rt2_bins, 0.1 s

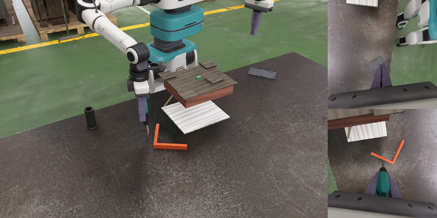R 407 -543 129, 0 -1 -100, 86 -51 0, 27. L 368 230 244, 0 0 -100, -100 0 0, 2. Base. Camera 1111 -1067 802, -60 54 -59, 67 74 0

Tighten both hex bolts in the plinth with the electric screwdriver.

0 127 134 128 127 128 114 222 128 128 128 128 128 128 255 128 128 128
